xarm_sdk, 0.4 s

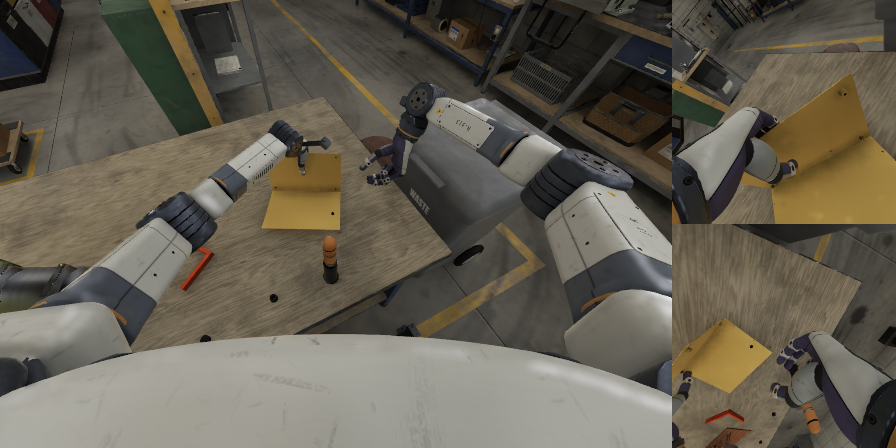R 604 -91 213, -18 86 -48, -18 -51 -84, 30, tips 15 24 124, 24 69 125, 6 69 125, -10 40 66, -21 39 60. L 731 110 112, -1 0 -100, -100 2 1, 33, tips 15 -23 124, 21 -71 125, 4 -71 125, -12 -72 122, -28 -73 109. Base. Head 0 58. Camera 119 0 716, 53 0 -85, 0 -100 0
right.set_servo_cartesian([603.8, -91.4, 213.4, -119.7, 14.0, 4.1])
right.set_gripper_position(262)
right.move_thumb(15.0, 24.3, 124.2)
right.move_index(23.8, 69.0, 125.2)
right.move_middle(6.2, 68.8, 124.9)
right.move_ring(-9.8, 40.0, 66.0)
right.move_little(-21.4, 39.0, 59.8)
left.set_servo_cartesian([731.2, 110.5, 112.3, 179.2, -0.2, -91.4])
left.set_gripper_position(294)
left.move_thumb(15.1, -22.9, 124.3)
left.move_index(20.9, -71.0, 125.3)
left.move_middle(4.1, -71.3, 125.1)
left.move_ring(-12.4, -72.0, 121.6)
left.move_little(-27.6, -72.9, 109.2)
base.move(0.0, 0.0, 0.0)
head.move(-0.1, 57.9)

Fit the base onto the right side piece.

right.move_thumb(15.2, 24.3, 124.0)
right.move_index(23.9, 69.2, 125.2)
right.move_middle(6.3, 69.0, 125.0)
right.move_ring(-9.9, 40.1, 65.6)
right.move_little(-21.0, 39.2, 59.5)
left.set_servo_cartesian([731.2, 110.5, 112.2, 179.2, -0.2, -91.4])
left.set_gripper_position(176)
left.move_thumb(15.1, -29.1, 124.3)
left.move_index(20.9, -62.6, 125.3)
left.move_middle(4.1, -62.9, 125.1)
left.move_ring(-12.4, -63.6, 121.7)
left.move_little(-27.5, -64.5, 109.2)
base.move(0.0, 0.1, 0.0)
